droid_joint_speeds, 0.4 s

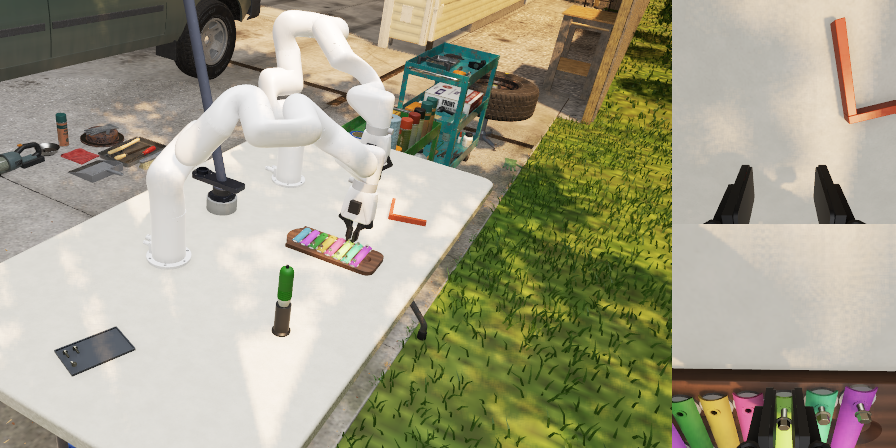R joints 23 39 29 96 -28 61 -28, 455 60 49, -2 -19 -98, 100 3 -3, 11. L joints 29 -23 -23 151 -12 50 106, 390 301 150, 0 0 -100, 100 4 0, 45. Camera 1058 -1475 1010, -35 80 -49, 88 46 12

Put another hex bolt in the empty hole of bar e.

[0.00, 0.01, 0.00, 0.00, 0.00, -0.01, 0.00, 0.92, 0.00, 0.00, 0.00, 0.00, 0.00, 0.00, 0.00, 0.50]
